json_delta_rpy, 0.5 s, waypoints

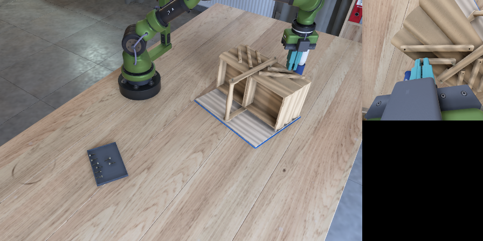R 513 205 954, 0 0 -100, -81 -59 0, 6. Camera 708 -728 1533, -41 59 -69, 82 57 1

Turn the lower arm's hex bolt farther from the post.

{"arm": {"position": {"x": -0.5, "y": 0.5, "z": -2.0}, "rotation": {"roll": 0.0, "pitch": 0.0, "yaw": -60.0}, "grip": 0.00}}
